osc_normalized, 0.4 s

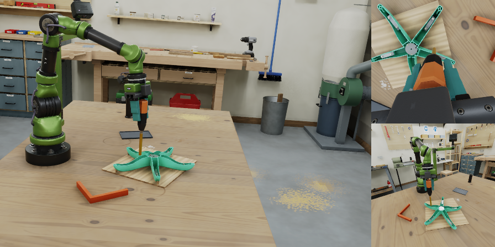R 371 -88 227, 14 -9 -99, -51 -86 0, 36. Camera 527 -1404 626, 1 95 -30, 100 2 7

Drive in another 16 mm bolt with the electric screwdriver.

[0.330, -0.256, -0.070, 0.000, 0.000, 0.000, 0.45]
